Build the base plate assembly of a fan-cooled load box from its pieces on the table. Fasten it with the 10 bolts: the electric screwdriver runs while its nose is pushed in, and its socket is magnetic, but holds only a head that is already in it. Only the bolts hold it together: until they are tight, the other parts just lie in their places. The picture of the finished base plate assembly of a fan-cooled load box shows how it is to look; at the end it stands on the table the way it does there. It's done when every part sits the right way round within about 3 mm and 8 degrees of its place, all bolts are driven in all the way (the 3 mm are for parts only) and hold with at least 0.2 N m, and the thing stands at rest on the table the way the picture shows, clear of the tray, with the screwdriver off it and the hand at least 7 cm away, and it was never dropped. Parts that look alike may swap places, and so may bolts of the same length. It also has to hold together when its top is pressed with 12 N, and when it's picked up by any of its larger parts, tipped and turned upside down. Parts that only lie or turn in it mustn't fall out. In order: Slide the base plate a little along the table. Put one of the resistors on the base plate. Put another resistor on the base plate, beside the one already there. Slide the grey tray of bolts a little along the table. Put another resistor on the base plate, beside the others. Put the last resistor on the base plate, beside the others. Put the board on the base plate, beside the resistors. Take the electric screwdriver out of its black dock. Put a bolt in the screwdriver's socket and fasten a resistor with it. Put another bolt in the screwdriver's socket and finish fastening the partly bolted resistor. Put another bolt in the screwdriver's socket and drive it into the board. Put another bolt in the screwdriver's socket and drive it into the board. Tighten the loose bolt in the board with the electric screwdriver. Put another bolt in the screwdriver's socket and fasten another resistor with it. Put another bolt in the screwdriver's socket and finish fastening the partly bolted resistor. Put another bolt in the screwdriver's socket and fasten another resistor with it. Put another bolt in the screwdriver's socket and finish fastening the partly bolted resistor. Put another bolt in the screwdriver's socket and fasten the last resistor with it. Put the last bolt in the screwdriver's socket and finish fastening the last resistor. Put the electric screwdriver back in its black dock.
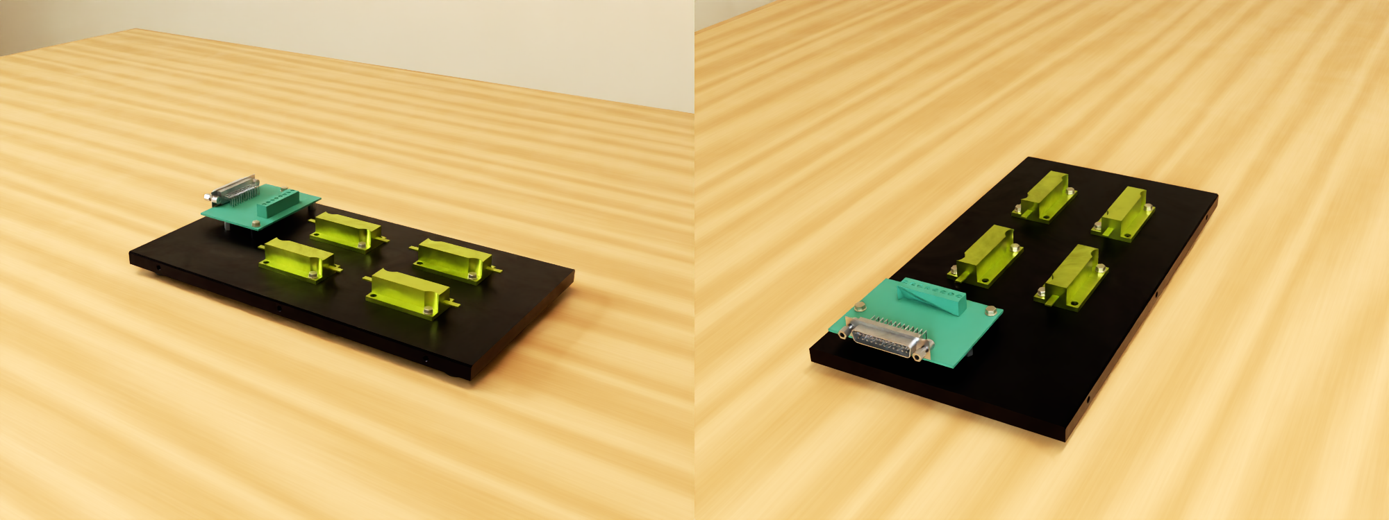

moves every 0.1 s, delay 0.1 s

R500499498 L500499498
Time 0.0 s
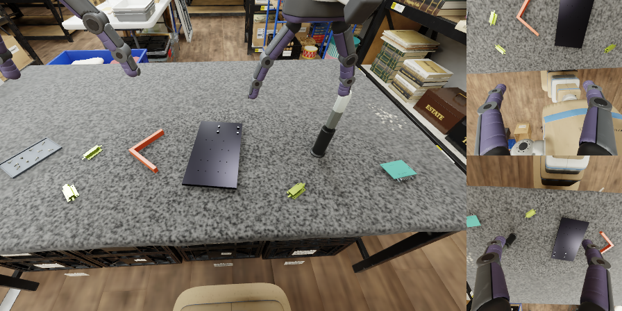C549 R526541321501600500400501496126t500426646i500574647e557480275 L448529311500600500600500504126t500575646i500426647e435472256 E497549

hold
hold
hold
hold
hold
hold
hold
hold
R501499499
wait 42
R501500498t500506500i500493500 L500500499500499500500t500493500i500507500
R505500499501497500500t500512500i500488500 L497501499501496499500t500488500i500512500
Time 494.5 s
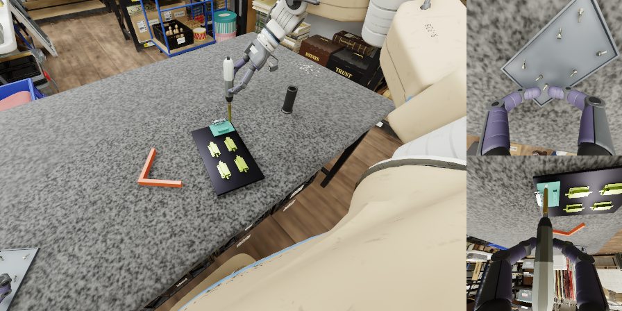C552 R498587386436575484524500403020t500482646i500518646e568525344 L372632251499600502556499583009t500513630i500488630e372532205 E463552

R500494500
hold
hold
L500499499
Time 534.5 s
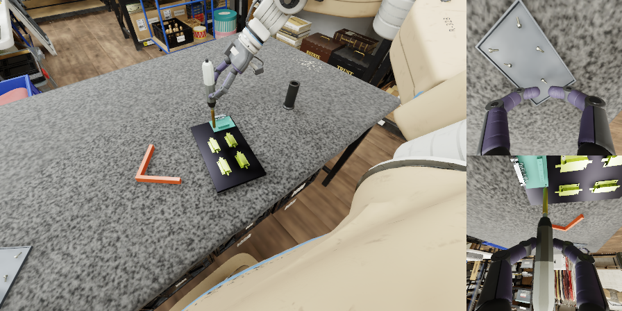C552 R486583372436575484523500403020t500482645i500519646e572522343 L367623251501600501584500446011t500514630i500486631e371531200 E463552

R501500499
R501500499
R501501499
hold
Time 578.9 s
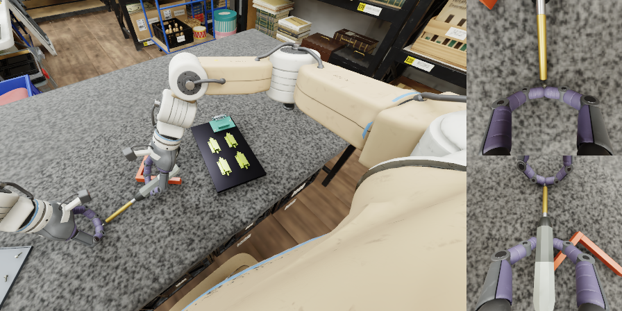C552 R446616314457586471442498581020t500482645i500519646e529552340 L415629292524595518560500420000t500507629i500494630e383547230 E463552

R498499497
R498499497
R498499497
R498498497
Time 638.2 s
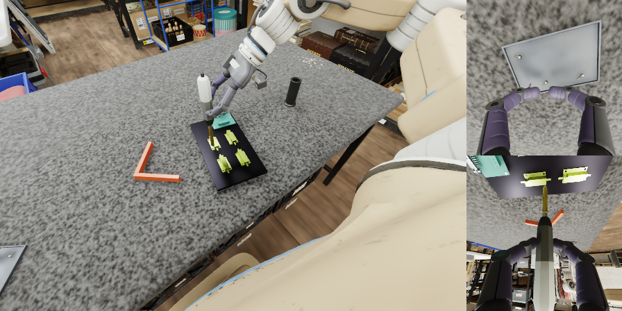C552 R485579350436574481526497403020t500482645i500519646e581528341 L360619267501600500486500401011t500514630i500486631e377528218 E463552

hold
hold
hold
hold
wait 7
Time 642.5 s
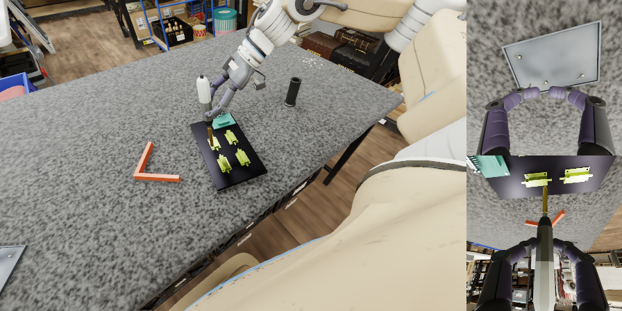C552 R485581350436574481526497403020t500482645i500519646e580529341 L360619267501600500486500401011t500514630i500486631e377528218 E463552

R501501498
R501501498
R501501499
R501498499
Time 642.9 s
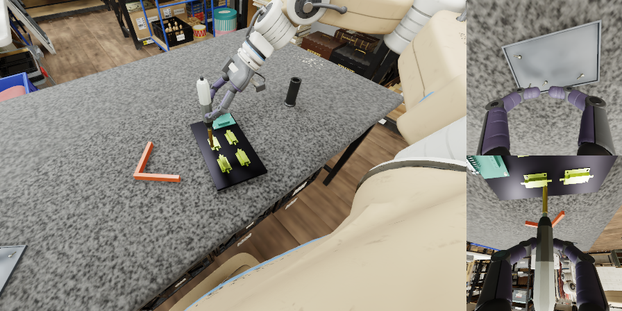C552 R485582350436574481526497403020t500482645i500519646e580529341 L360619267501600500486500401011t500514630i500486631e377528218 E463552

hold
hold
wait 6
R500497499
R500496499
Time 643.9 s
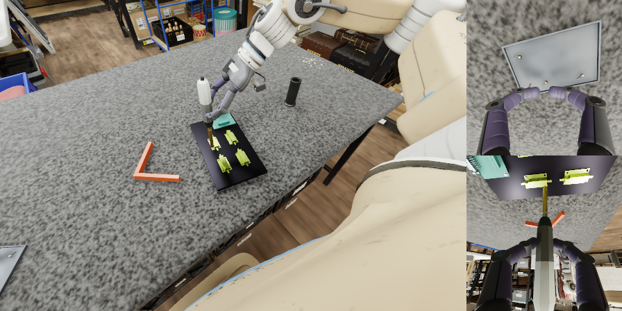C552 R485582350436574481526497403020t500482645i500519646e580529341 L360619267501600500486500401011t500514630i500486631e377528218 E463552

R500495499
R501495499
hold
hold
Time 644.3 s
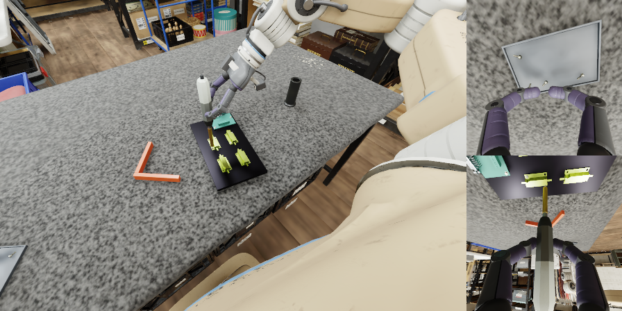C552 R485581350436574481526497403020t500482645i500519646e580529341 L360619267501600500486500401011t500514630i500486631e377528218 E463552

hold
hold
hold
hold
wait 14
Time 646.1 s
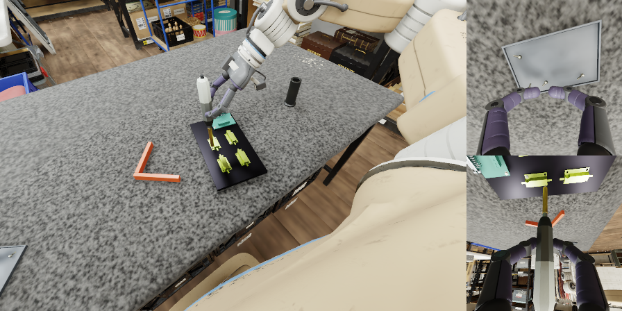C552 R485581350436574481526497403020t500482645i500519646e580529341 L360619267501600500486500401011t500514630i500486631e377528218 E463552

hold
hold
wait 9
R500499499
R500501499
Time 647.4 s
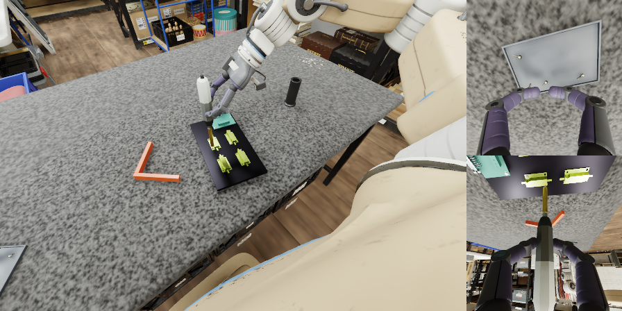C552 R485581350436574481526497403020t500482645i500519646e580529341 L360619267501600500486500401011t500514630i500486631e377528218 E463552

R500502499
R501501499
R501501499
R500498499t500532483
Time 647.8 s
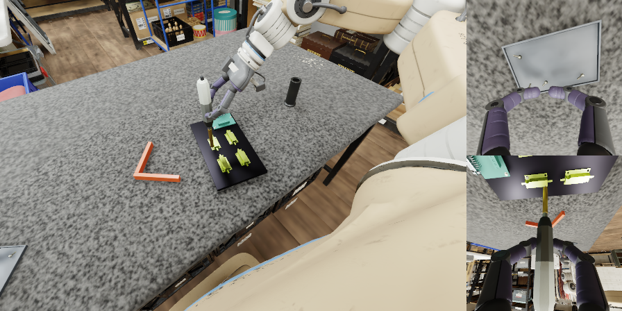C552 R485582350436574481526497403020t500482645i500519646e580529341 L360619267501600500486500401011t500514630i500486631e377528218 E463552

hold
R500498499
hold
hold
hold
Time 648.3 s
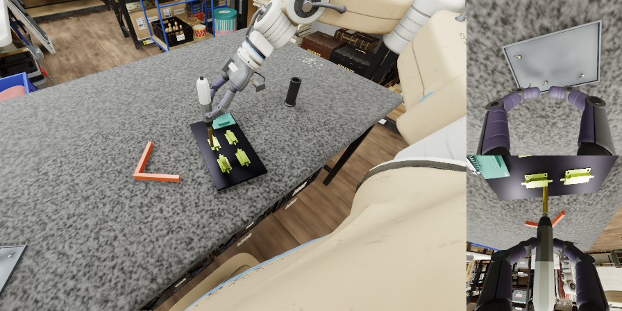C552 R485582350436574481526497403020t500482645i500519646e580529341 L360619267501600500486500401011t500514630i500486631e377528218 E463552

hold
hold
R501497499
hold
R501496499
R500495499
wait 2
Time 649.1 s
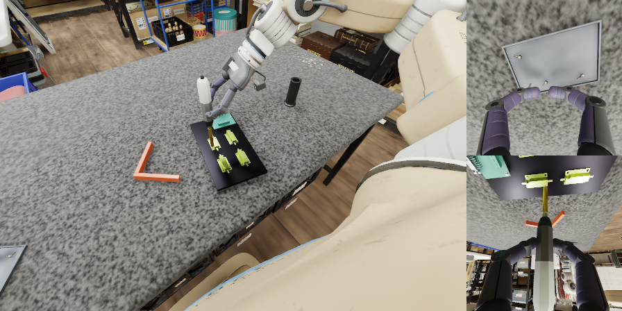C552 R485581351436574481526497403020t500482645i500519646e580529341 L360619267501600500486500401011t500514630i500486631e377528218 E463552

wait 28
R501497499
hold
R501499499
R501502499
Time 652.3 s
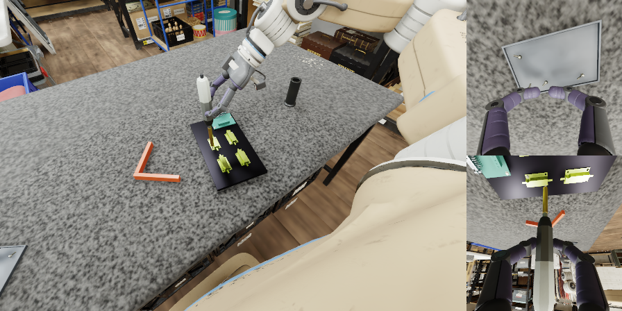C552 R485581351436574481526497403020t500482645i500519646e580529341 L360619267501600500486500401011t500514630i500486631e377528218 E463552

R501502498
R500501498
R500501499
R500501499
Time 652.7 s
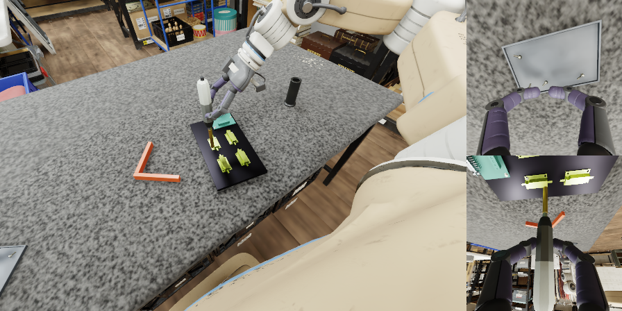C552 R485582350436574480526497403020t500482645i500519646e580529341 L360619267501600500486500401011t500514630i500486631e377528218 E463552

R501501499
R501501499
hold
R501498499
hold
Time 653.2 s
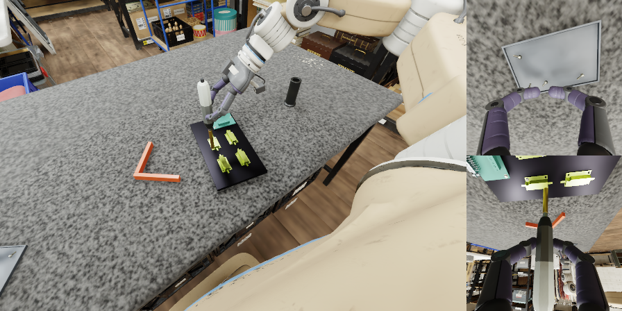C552 R485583351436574481526497403020t500482645i500519646e580530341 L360619267501600500486500401011t500514630i500486631e377528218 E463552

R500498499
hold
hold
hold
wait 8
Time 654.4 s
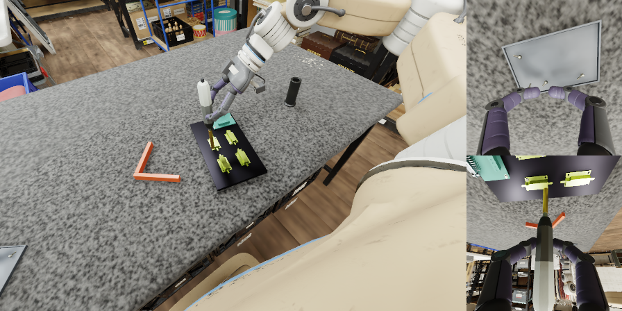C552 R485583351436574481526497403020t500482645i500519646e580530341 L360619267501600500486500401011t500514630i500486631e377528218 E463552

hold
hold
hold
hold
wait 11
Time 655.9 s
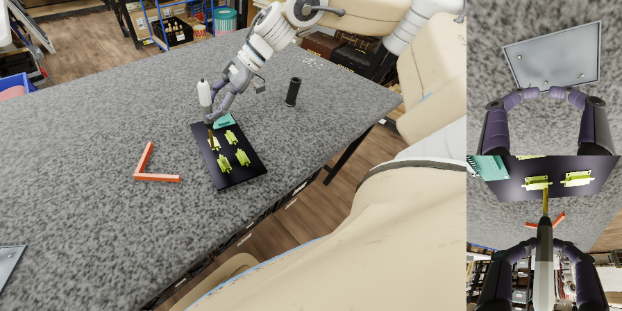C552 R485583351436574481526497403020t500482645i500519646e580530341 L360619267501600500486500401011t500514630i500486631e377528218 E463552

hold
hold
hold
hold
hold
hold
hold
hold
hold
hold
Rt500533482
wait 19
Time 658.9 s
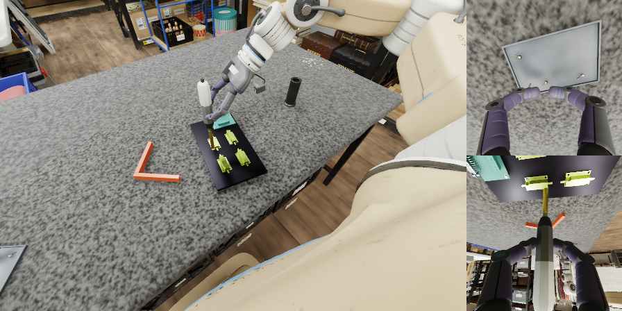C552 R485583351436574481526497403020t500482645i500519646e580530341 L360619267501600500486500401011t500514630i500486631e377528218 E463552

hold
hold
hold
hold
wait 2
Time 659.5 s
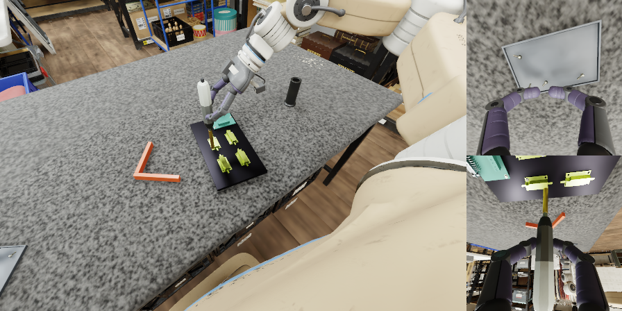C552 R485583351436574481526497403020t500482645i500519646e580530341 L360619267501600500486500401011t500514630i500486631e377528218 E463552

R500501499
R500502499
R501503498
R501504498
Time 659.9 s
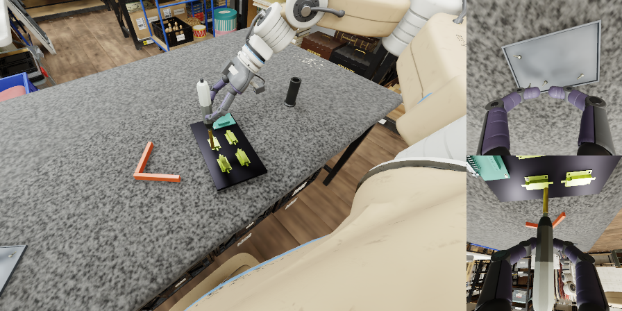C552 R485583351436574481526497403020t500482645i500519645e580530342 L360619267501600500486500401011t500514630i500486631e377528219 E463552

R501503499
hold
R502503499
hold
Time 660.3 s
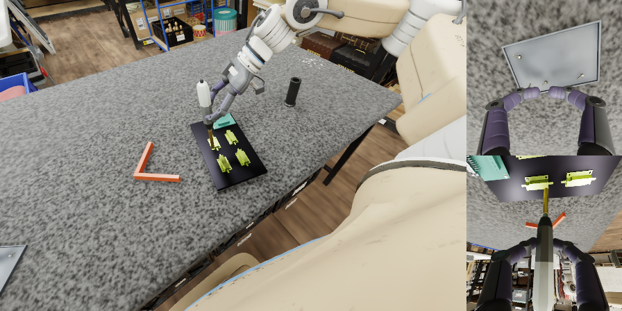C552 R485584351436574481526497403020t500482645i500519645e580530342 L360619267501600500486500401011t500514630i500486631e377528219 E463552

R501504498
hold
hold
hold
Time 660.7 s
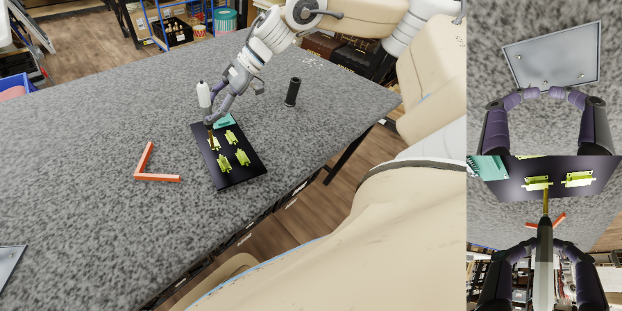C552 R484584351435574481526497403020t500482645i500519645e580531342 L360619267501600500486500401011t500514630i500486631e377528219 E463552

R502503499
R502504499
hold
hold
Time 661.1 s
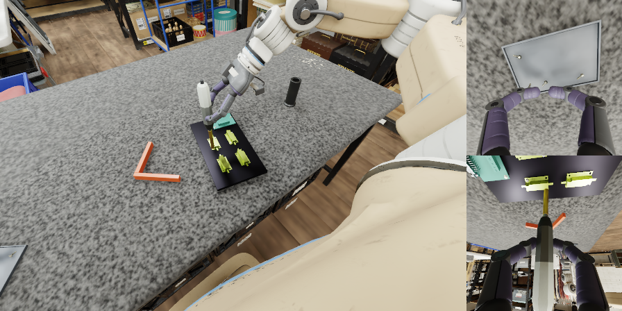C552 R485584351435574481526497403020t500482645i500519645e580531342 L360619267501600500486500401011t500514630i500486631e377528219 E463552

R501503498501500498500
hold
R501503498500500498500
R501504499500500498500
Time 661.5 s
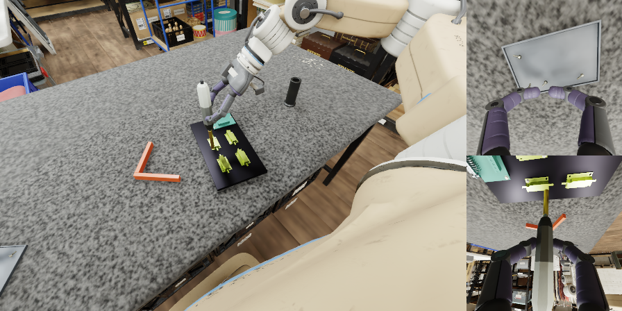C552 R485585351436575481526498403020t500482645i500519645e580530342 L360619267501600500486500401011t500514630i500486631e377528219 E463552

R501504499500500498500
R501503498500500498500
R502503498500500498500
R502504498501500498500
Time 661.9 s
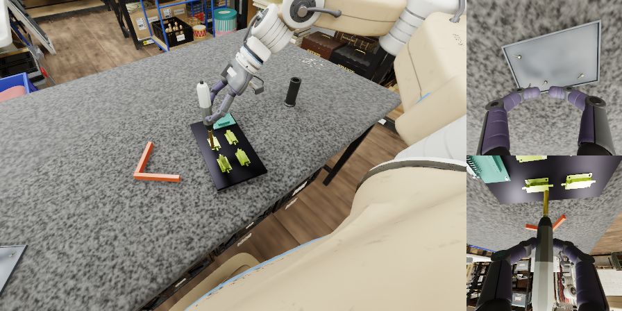C552 R484585351438576481526497403020t500482645i500519645e579530342 L360619267501600500486500401011t500514630i500486631e377528219 E463552

R502504498501500497500
hold
R501503499
R501504499500500498500
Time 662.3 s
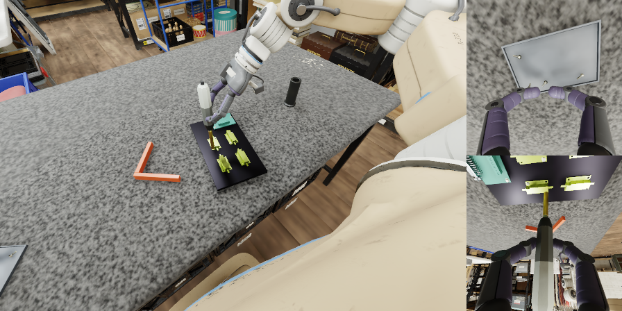C552 R485585351439577482526498403020t500482645i500519645e578529342 L360619267501600500486500401011t500514630i500486631e377528219 E463552

hold
hold
hold
hold
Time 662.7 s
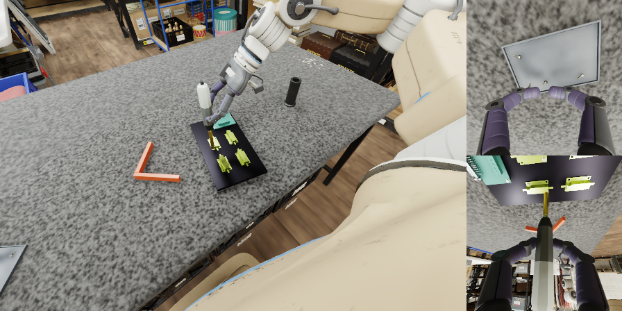C552 R484585351440578482526498403020t500482645i500519645e578529343 L360619267501600500486500401011t500514630i500486631e377528219 E463552

hold
hold
R502504499500500500500
hold
